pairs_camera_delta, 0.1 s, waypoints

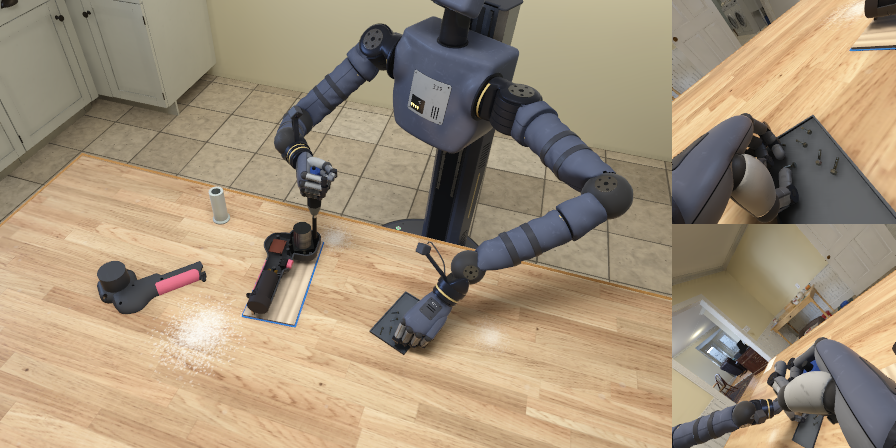R 10 -90 1171, 89 35 -28, -44 57 -69, 0, tips 36 65 102, 20 39 68, 6 37 69, -9 32 68, -21 29 65. L 159 255 1190, -20 65 73, 69 -44 58, 4, tips 18 -33 106, 18 -61 108, 7 -44 74, -10 -40 66, -22 -39 59. Base. Camera 1016, 0 -71 -70

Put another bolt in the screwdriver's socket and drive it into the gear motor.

R: position x=+0 y=-2 z=-3 rotation rx=+0.3 ry=+0.6 rz=-0.3 thumb thumb_x=-2 thumb_y=+6 thumb_z=-4 index index_x=+0 index_y=+6 index_z=-15 middle middle_x=-1 middle_y=+7 middle_z=-16 ring ring_x=+0 ring_y=+7 ring_z=-22 little little_x=-1 little_y=+11 little_z=-16 | L: position x=+1 y=+2 z=+3 rotation rx=+0.1 ry=-0.7 rz=-0.8 grip=+5 thumb thumb_x=+0 thumb_y=+4 thumb_z=+2 index index_x=-1 index_y=-1 index_z=+1 middle middle_x=+0 middle_y=+0 middle_z=+0 ring ring_x=+0 ring_y=+0 ring_z=+0 little little_x=+0 little_y=+0 little_z=+0 | base forward=+0 left=+0 turn_left=+0.0
